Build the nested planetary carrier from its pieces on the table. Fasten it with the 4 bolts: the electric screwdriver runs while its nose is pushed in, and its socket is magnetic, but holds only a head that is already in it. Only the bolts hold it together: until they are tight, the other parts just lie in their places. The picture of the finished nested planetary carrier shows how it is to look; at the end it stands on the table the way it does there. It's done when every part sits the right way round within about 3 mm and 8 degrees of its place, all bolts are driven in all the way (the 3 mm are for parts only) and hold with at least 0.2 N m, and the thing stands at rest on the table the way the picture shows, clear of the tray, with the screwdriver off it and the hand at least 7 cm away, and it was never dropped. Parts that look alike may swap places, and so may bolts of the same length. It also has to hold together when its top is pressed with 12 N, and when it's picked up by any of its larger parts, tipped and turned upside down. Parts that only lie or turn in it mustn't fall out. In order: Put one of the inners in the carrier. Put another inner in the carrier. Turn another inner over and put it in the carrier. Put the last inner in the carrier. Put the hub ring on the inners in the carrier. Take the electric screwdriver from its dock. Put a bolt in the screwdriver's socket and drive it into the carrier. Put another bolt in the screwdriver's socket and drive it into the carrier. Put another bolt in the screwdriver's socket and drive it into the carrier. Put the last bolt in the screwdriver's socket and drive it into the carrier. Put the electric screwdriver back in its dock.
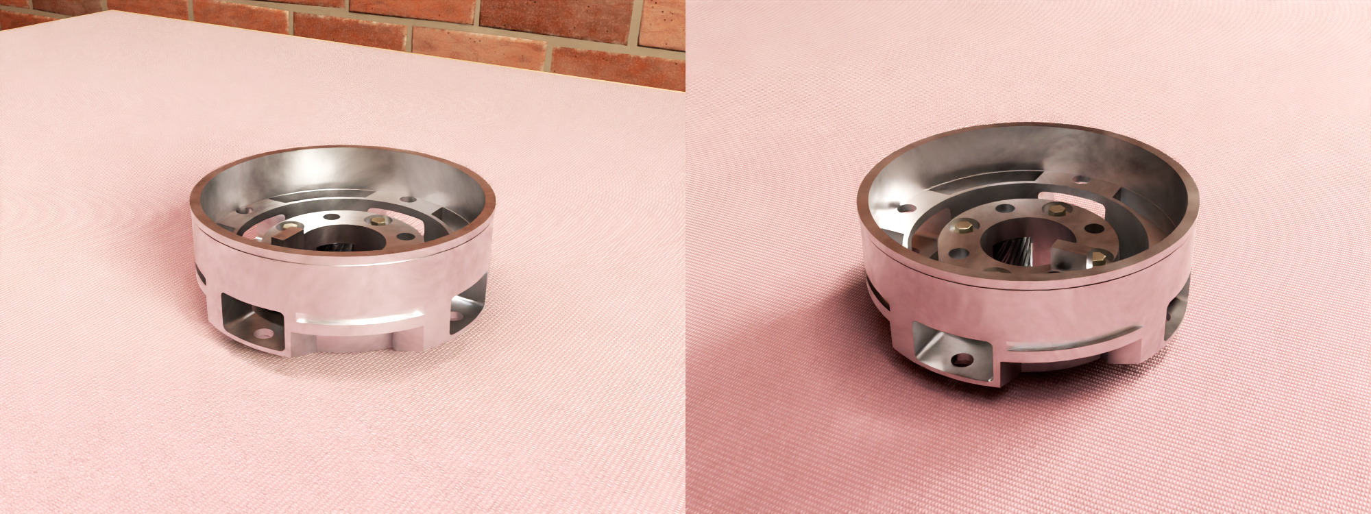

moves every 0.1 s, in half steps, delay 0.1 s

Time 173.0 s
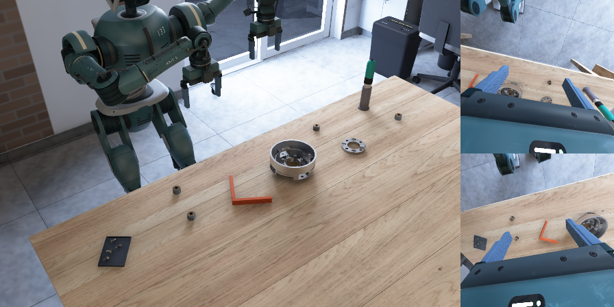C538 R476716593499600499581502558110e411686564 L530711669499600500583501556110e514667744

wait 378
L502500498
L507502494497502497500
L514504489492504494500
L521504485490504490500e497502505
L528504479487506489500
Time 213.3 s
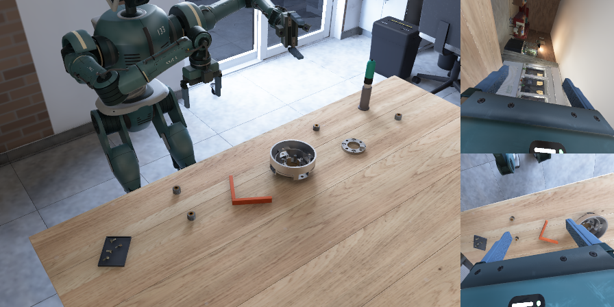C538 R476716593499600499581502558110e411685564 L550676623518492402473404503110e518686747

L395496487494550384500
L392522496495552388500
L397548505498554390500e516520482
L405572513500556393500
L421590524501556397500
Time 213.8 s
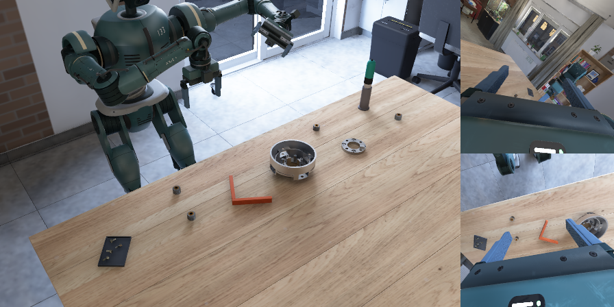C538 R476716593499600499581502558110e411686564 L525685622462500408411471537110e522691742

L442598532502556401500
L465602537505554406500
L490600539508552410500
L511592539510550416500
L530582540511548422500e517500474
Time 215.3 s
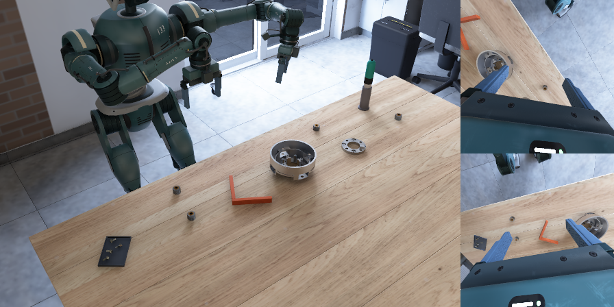C538 R476716593499600499581502558110e410685563 L548723650488599488531515594110e531690727

Re500508502 L532498523516510482500
L526490517511508487500e501484496
Re500506502 L517496513508504492500
L510494506505502495500e500488498
L503502503
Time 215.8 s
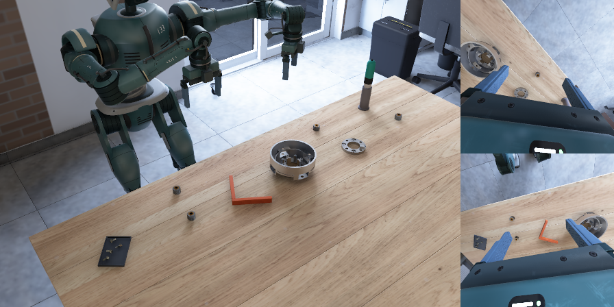C538 R476716593498600499581502558110e410685563 L554723654498600499538501593110e532689725

hold
hold
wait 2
R500500500 L500500500
R500508500 L500508500
R500522500e500522500 L500522500e500522500
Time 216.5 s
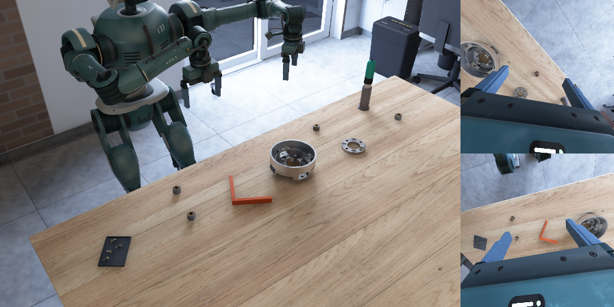C538 R476716593499600499581502558110e410685563 L554722654498600499538501593110e532688725

R500530500 L500528500e500532500
R500522500 L500522500
hold
hold
hold
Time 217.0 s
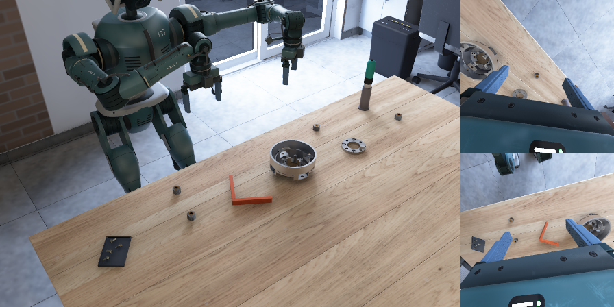C538 R476721593499600499581502558110e410689563 L554727654498600499538501593110e532692725

hold
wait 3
B502503500
B504507500
B505510500
B507513500
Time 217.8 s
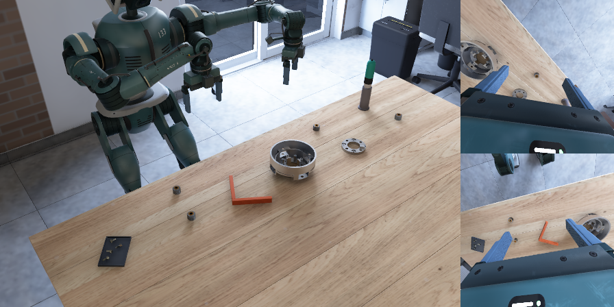C538 R478721593499600499581502558110e413689564 L556727654498600500538501593110e534692726

B509516500
B511520500
B512523500
B513525500
B515527500
